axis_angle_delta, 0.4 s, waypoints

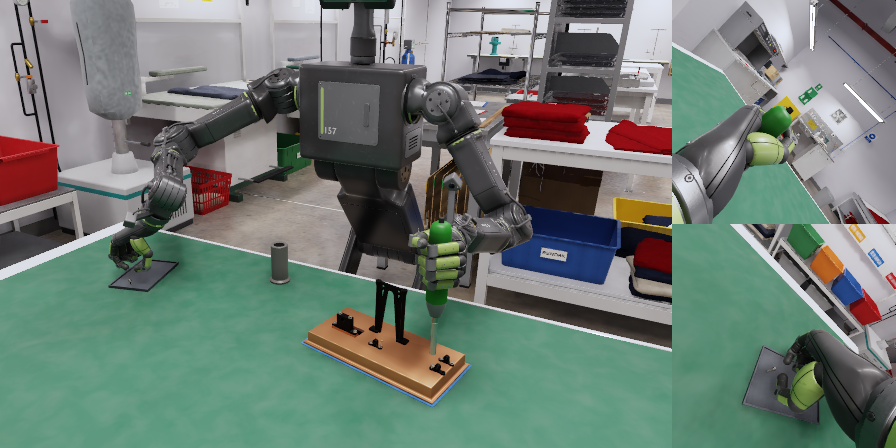R 511 -334 24, 0 0 -100, 15 -99 0, 7, tips 17 32 106, 18 63 108, 6 44 74, -10 41 66, -22 39 60. L 597 339 245, 85 -52 7, -51 -85 -13, 0, tips 35 -63 103, 20 -36 70, 6 -35 69, -9 -31 65, -22 -30 63. Base. Camera 1270 567 562, -83 -42 -36, -46 89 1

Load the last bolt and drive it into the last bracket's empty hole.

right position: -0.1 -0.3 -0.1; rotation: 0.13 0.03 0.99 4.4; gripper: 0.7; thumb: 0.0 0.0 0.0; index: -0.1 0.0 0.0; middle: 0.0 0.0 0.0; ring: 0.0 0.0 -0.1; little: 0.0 0.0 0.0
left position: 0.0 0.0 0.0; rotation: 0.55 0.83 0.04 0.4; thumb: -0.1 -0.2 -0.2; index: 0.0 -0.8 -1.4; middle: 0.0 -1.1 -1.1; ring: -0.1 -1.3 -1.1; little: 0.0 -1.0 -1.5
base: 0.0 0.0 0.0
